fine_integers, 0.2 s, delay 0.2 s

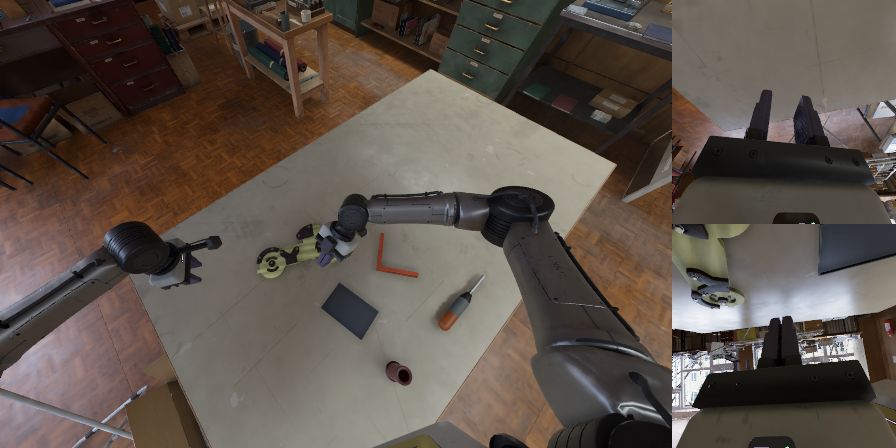R 432 -44 125, -30 55 -78, -87 -50 -1, 2. L 472 287 177, 1 0 -100, -100 2 -1, 30. Base. Head -16 62. Camera 222 -17 734, 45 -13 -88, -27 -96 0
43179,-4379,12475,-23232,13359,8060,164,47217,28688,17685,-21927,22423,-146,3002,0,0,0,-2752,10823

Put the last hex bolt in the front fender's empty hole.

43169,-4408,12468,-23236,13362,8059,0,46450,25982,17703,-19098,24904,-1421,3002,7,4,0,-2756,10823
